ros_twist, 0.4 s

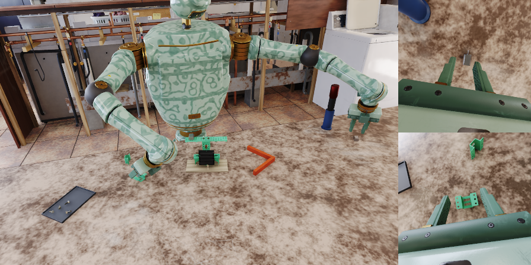R 440 -268 804, -54 -46 -70, -65 76 0, 60. L 414 673 815, -23 13 -96, 59 81 -3, 35. Base. Camera 1249 -181 1392, -86 16 -49, 21 98 -5

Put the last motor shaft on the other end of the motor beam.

right_twist: {linear: {x: 0.000, y: 0.000, z: 0.000}, angular: {x: 0.00, y: 0.00, z: 0.00}}
right_gripper: {position: 0.060}
left_twist: {linear: {x: -0.002, y: 0.013, z: -0.025}, angular: {x: 0.05, y: -0.02, z: 0.15}}
left_gripper: {position: 0.035}
cmd_vel: {linear: {x: 0.000, y: 0.000}, angular: {z: 0.000}}
